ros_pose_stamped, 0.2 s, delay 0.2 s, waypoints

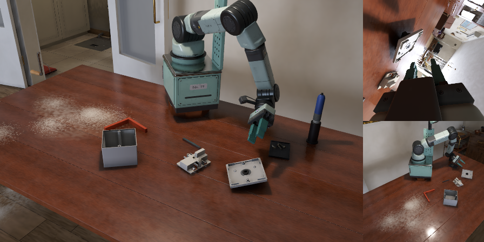R -109 501 132, 53 77 -35, -33 57 75, 38. Camera 419 1519 820, -21 -85 -49, -97 24 1
pose: {position: {x: -0.1092, y: 0.5011, z: 0.1319}, orientation: {x: -0.013, y: 0.821, z: 0.464, w: 0.331}}
gripper: {position: 0.0377}

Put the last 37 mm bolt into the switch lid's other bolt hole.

pose: {position: {x: -0.1731, y: 0.4683, z: 0.1130}, orientation: {x: -0.284, y: 0.797, z: 0.422, w: 0.325}}
